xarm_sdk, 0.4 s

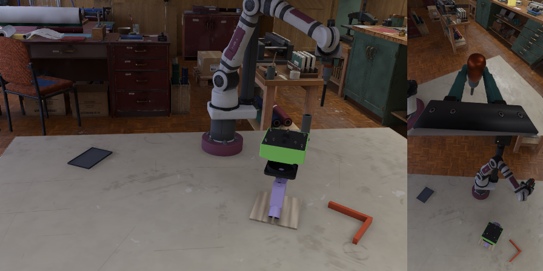R 113 353 383, -75 45 -48, 52 86 0, 34. Camera 1390 -289 674, -91 14 -40, 14 99 3
arm.set_servo_cartesian([112.7, 353.1, 382.9, 179.9, -61.4, 149.0])
arm.set_gripper_position(366)

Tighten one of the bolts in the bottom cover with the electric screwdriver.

arm.set_servo_cartesian([210.8, 328.9, 399.7, 179.9, -61.3, 129.6])
arm.set_gripper_position(3)
